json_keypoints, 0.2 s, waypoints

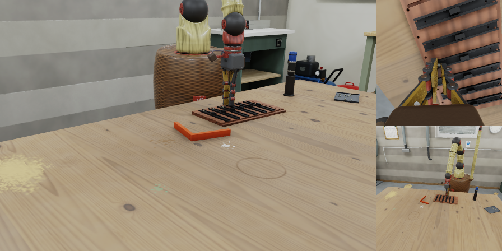R 465 62 34, 1 0 -100, 98 21 1, 7. Base. Camera 1772 -334 389, -93 17 -32, 17 98 2
{"arm": {"points": [463.9, 62.2, 154.4, 451.9, 59.2, 34.3, 477.9, 64.7, 34.5]}, "base": [0.0, 0.0, 0.000]}

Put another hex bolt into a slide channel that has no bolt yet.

{"arm": {"points": [464.0, 61.9, 154.4, 451.9, 59.2, 34.3, 478.0, 64.7, 34.5]}}
